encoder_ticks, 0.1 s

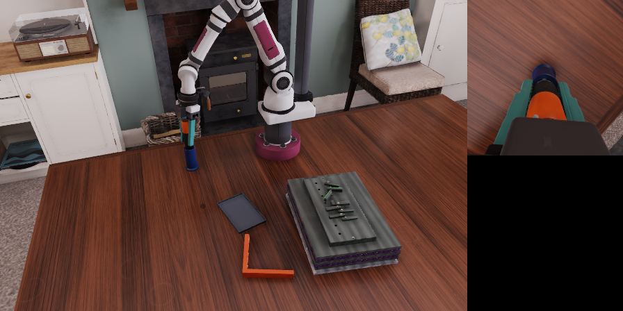R joints 90 16 127 2 32 -48, 22 -340 883, 9 -15 -98, -86 -51 0, 30. Camera 1127 -416 1604, -79 17 -59, 25 97 -5
3071,2231,3498,2074,2417,1504,30

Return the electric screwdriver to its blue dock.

3072,2245,3508,2091,2389,1499,0
